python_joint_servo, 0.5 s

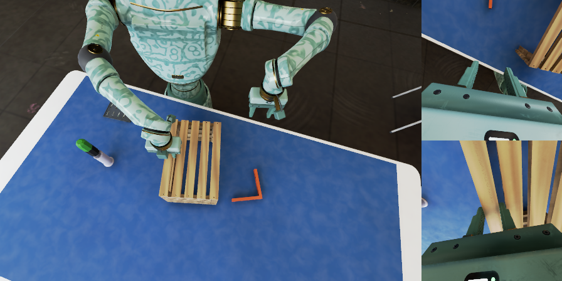R joints 108 -6 -112 49 139 -94 80, 585 24 185, 0 0 -100, 1 100 0, 30. L joints 128 68 -109 110 -116 115 3, 446 354 286, 0 0 -100, 0 -100 0, 53. Torso joints 286. Base. Camera 833 181 910, -40 0 -92, -5 100 2
right.servo_j([1.883, -0.106, -1.951, 0.859, 2.432, -1.635, 1.396])
right.gripper.move(0.030)
left.servo_j([2.240, 1.179, -1.896, 1.914, -2.018, 2.015, 0.046])
left.gripper.move(0.053)
torso.move(0.286)
base.move(0.000, 0.000, 0.000)

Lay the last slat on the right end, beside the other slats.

right.servo_j([1.870, -0.107, -1.953, 0.855, 2.420, -1.625, 1.390])
right.gripper.move(0.000)
left.servo_j([2.240, 1.178, -1.896, 1.912, -2.018, 2.016, 0.045])
